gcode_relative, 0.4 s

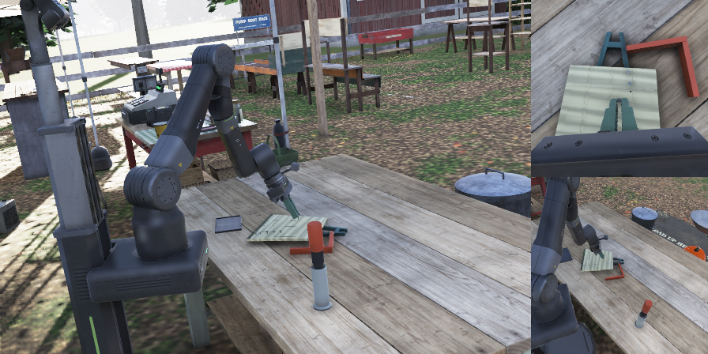R 447 317 76, 40 -9 -91, -22 -98 0, 6. Base. Camera 412 -1543 740, -3 96 -27, 99 -1 -11

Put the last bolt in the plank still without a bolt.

G91 G1 X7.8 Y-20.4 Z-17.5 A-0.9 B-3.4 C-10.7 S5.7
